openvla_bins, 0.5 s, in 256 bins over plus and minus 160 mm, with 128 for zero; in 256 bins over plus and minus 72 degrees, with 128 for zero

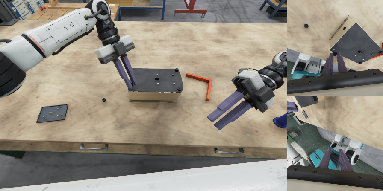R 231 82 412, -72 68 14, 68 67 28, 30. L -49 -49 521, 35 80 49, 73 -56 39, 15. Base. Head -5 55. Camera 1275, 0 -58 -82

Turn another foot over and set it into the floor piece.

128 128 128 128 128 128 61 128 128 129 128 128 128 21 128 128 128 128 128
